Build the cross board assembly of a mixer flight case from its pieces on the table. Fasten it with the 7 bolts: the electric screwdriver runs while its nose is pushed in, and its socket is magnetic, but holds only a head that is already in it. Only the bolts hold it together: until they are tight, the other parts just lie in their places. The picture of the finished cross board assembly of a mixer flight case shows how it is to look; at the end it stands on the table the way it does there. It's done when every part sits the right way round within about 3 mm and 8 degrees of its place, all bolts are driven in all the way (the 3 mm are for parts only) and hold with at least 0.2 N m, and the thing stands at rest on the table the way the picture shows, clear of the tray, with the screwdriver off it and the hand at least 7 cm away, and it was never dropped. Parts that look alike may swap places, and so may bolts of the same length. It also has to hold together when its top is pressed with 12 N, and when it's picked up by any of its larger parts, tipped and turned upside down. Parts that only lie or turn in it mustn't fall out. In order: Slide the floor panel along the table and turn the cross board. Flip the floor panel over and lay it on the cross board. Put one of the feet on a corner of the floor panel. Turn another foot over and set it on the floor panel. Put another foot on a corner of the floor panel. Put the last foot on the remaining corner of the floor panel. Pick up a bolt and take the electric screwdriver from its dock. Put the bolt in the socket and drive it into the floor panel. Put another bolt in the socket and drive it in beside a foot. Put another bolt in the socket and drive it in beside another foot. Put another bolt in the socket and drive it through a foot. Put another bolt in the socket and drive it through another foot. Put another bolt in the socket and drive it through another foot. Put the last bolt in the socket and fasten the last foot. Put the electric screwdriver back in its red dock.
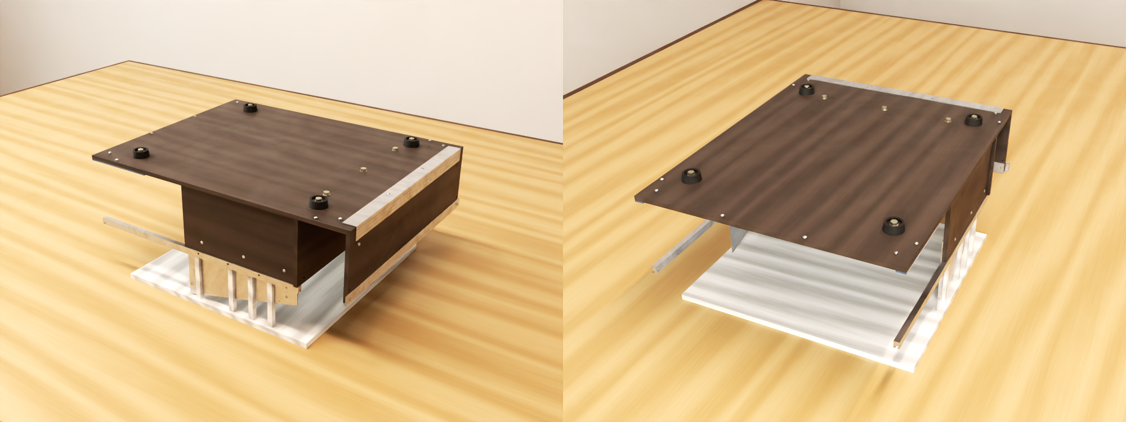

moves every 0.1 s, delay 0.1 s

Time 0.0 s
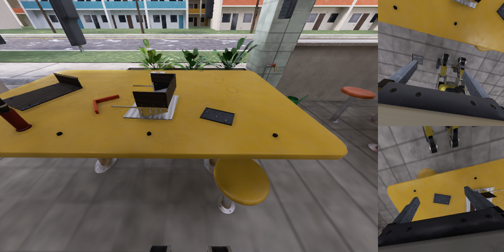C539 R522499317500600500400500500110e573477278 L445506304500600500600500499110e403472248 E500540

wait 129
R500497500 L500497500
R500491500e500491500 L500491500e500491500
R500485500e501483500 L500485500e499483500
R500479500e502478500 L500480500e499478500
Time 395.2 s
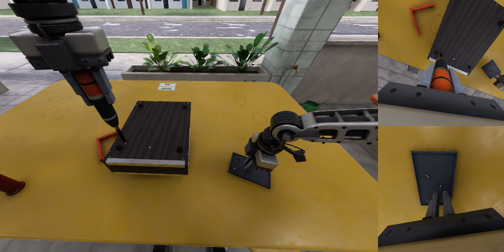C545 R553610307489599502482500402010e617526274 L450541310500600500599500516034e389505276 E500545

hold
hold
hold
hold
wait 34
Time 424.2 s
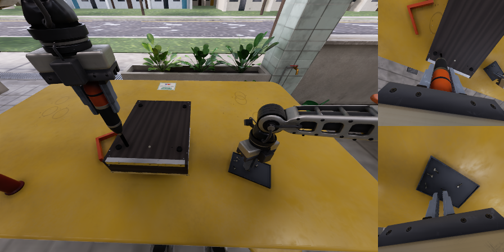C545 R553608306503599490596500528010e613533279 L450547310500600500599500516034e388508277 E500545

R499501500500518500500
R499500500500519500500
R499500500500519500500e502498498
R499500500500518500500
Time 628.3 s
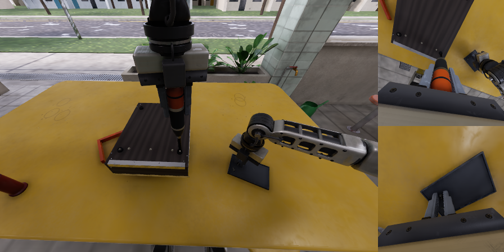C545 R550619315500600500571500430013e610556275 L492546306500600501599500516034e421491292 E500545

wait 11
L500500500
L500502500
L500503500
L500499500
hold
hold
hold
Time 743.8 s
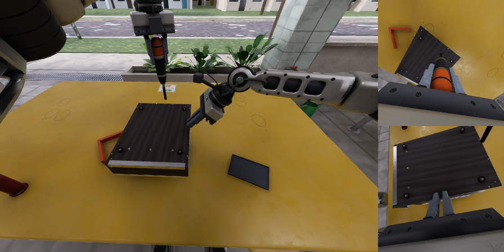C545 R501578332440580504504498600009e597529294 L471538364501600499592499539034e442502301 E500545

R554486495501499484500 L448489499500488500500
R554485493500500484500 L449488498500489500500
R553484490500500485500e518481480 L450488495499489500500
R552483488499500485500 L449489493499489499500
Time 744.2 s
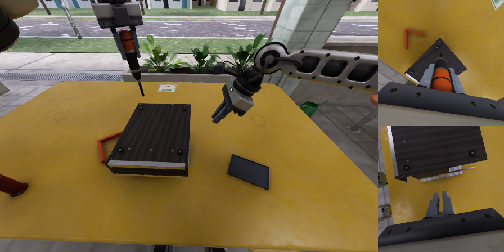C545 R523571330459591504502496600009e606522287 L449534364501600499584500555034e428500299 E500545

R551482486499500485500 L448490490500488499500
R550482484498500485500 L448492488500488500500
R548481482498501486500 L450494486500488500500
R545482481498502487500 L451497484499488500500
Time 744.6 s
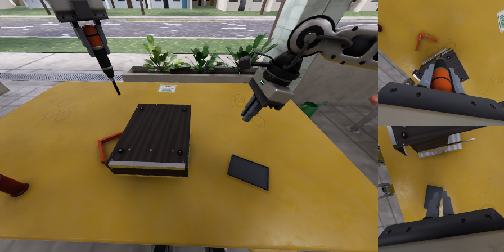C545 R545564324479598504502497600009e613517277 L426531360503600498573499569034e414499294 E500545

R538485482498502488500 L451500481499488500500
R530488485498501490500 L453502479500488500500e468501477
R522491489498501493500 L454504477500488500500
R515494492499501496500 L455506475500488500500
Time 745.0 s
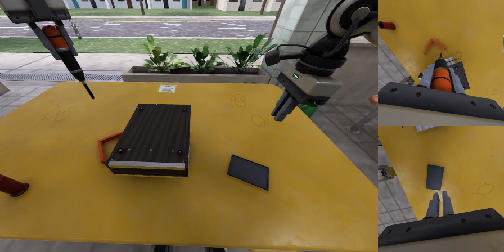C545 R562558317495600502503499600009e618515269 L405531352503600498559499581034e401500285 E500545

R508497496 L456508473500487500500
R502499499500500499500 L457511471500487500500
L459513469500488500500
R500500500 L461514468500488500500
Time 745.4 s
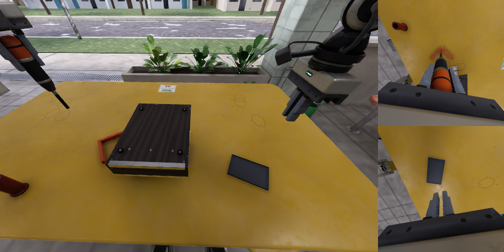C545 R566556315499600501504499600009e619515267 L386535341503600499543499590034e387504273 E500545

L463515466500487500500
L465516465500487501500
L467517464500487501500
L469517463500487501500
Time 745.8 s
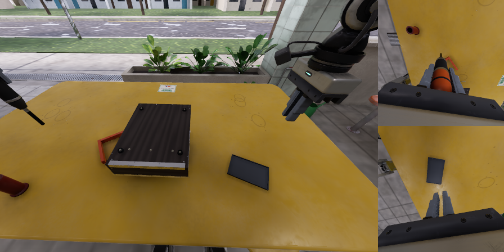C545 R566556315499600501504499600009e619515267 L369542326503600500525499597034e376512259 E500545

L471518461499487501500
L472518459499487501500
L474517458500487501500
L479514463500488501500
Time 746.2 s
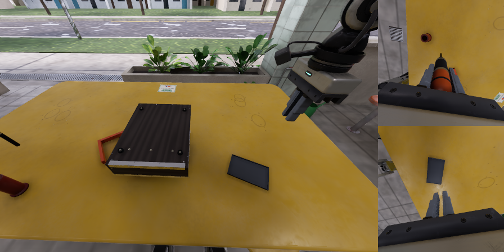C545 R566556315499600501504499600009e619515267 L356550309501600500505500600034e370522244 E500545

L487509475499492500500
L493503485499495500500
L495501489500497501500
L495501489500497501500e500502490
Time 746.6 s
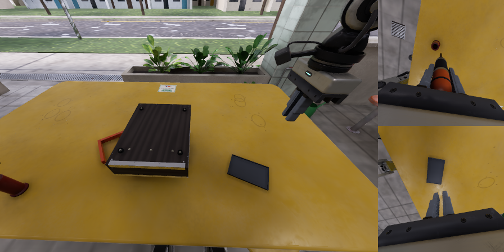C545 R566556315499600501504499600009e619515267 L350555298501600500492500600034e369530235 E500545

L495501489500497500500
L496502489500497500500
L494503487500496500500e500503489
Re498501500 L494502489500496501500
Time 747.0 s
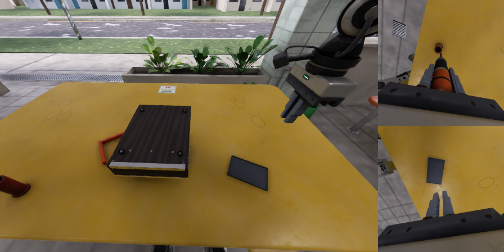C545 R566558315499600501504499600009e619516267 L348558293500600500487500599034e369533231 E500545

L497501494e500500494
Re499502500
L501497501500500500500e500496499
Re499502501 L500499499
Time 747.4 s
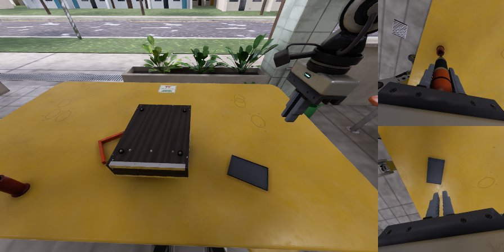C545 R566556315499600501504499600009e619515267 L346558290499600500484499599034e369533228 E500545

Le500497499
hold
hold
hold
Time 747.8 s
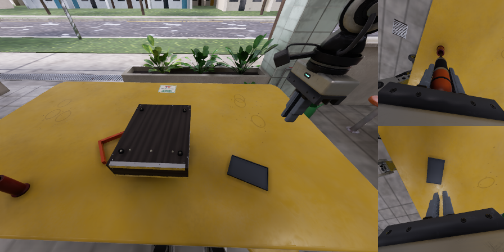C545 R566557315499600501504499600009e619515267 L346558290499600500484500599034e369533228 E500545

hold
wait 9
L500500500
L500506499
L501513498
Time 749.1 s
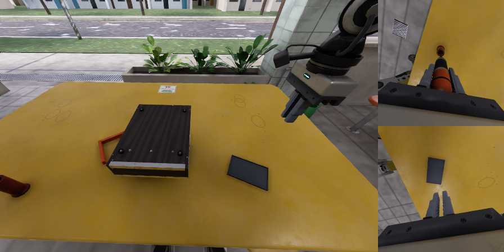C545 R566557315499600501504499600009e619515267 L346558290499600500484500599034e369533228 E500545

L500518499
L500521500
L500523500
L501523500
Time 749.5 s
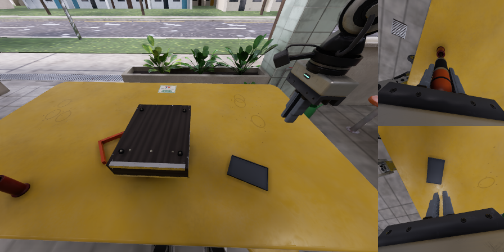C545 R566557315499600501504499600009e619515267 L346566289499600500484500599034e370534225 E500545

L501523500
L501523500
L501523500
L501520500
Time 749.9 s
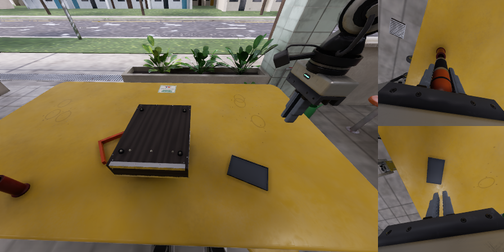C545 R566557315499600501504499600009e619515267 L346577289499600500484500599034e370535222 E500545

L500514500
L500509500e500504499
L500506500
L500505500
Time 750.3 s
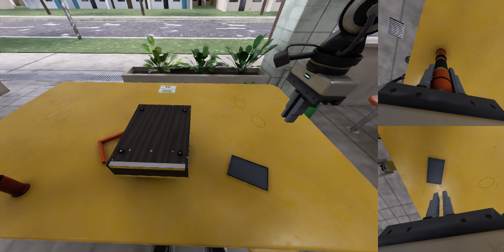C545 R566556315499600501504499600009e619515267 L346584289499600500484500599034e370535221 E500545

L500502500
hold
hold
hold
L500501499500500500526
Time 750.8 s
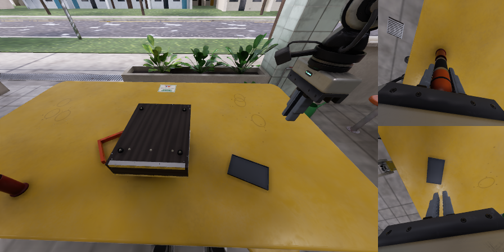C545 R566556315499600501504499600009e619514267 L346584289499600500484500599034e370535221 E500545

hold
hold
hold
hold
L500495500
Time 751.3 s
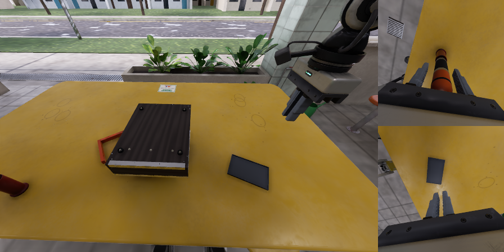C545 R566556315499600501504499600009e619514267 L346585289499600500484500599060e370535221 E500545

L501489500
L500482500
L499476500
L500471500
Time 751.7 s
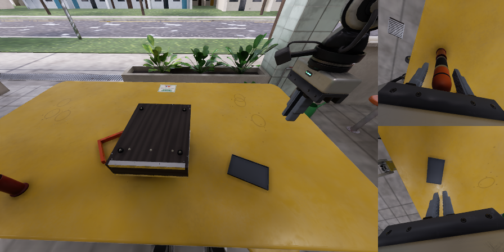C545 R566556315499600501504499600009e619514267 L346580289499600500484499599060e370535221 E500545

L501468501
L501470501
L501473500
L500479500
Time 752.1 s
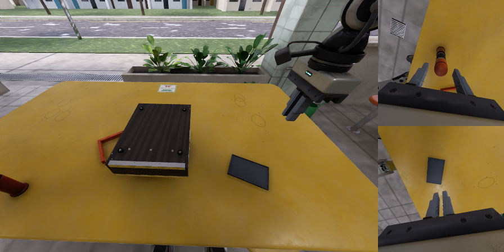C545 R566556315499600501504499600009e619514267 L346569289499600501484499599060e370533224 E500545

L500486500
L500493500
hold
hold
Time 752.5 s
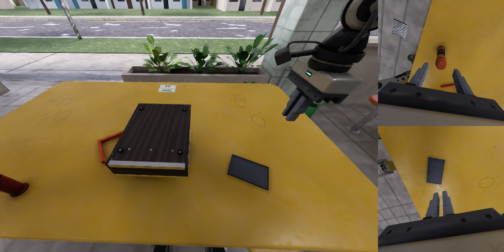C545 R566556315499600501504499600009e619514267 L346561289499600500484499599060e369532226 E500545

L500500500
hold
hold
hold
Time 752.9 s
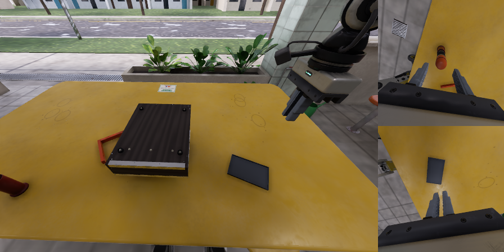C545 R566556315499600501504499600009e619514267 L346561289499600500484500599060e369532226 E500545

hold
hold
hold
hold
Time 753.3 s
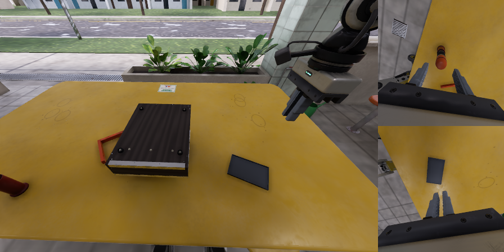C545 R566556315499600501504499600009e619514267 L346561289499600500484500599060e369532226 E500545

done
